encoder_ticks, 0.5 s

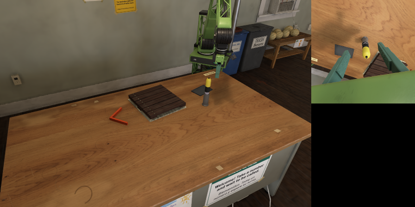R joints -19 34 93 1 52 102, 834 270 251, 0 1 -100, 99 12 0, 79. Torso joints 569. Base. Camera 2145 478 876, -74 -37 -56, -44 90 -1
1831,2435,3111,2057,2642,3205,79,569,0,0,2048

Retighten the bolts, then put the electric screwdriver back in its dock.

done
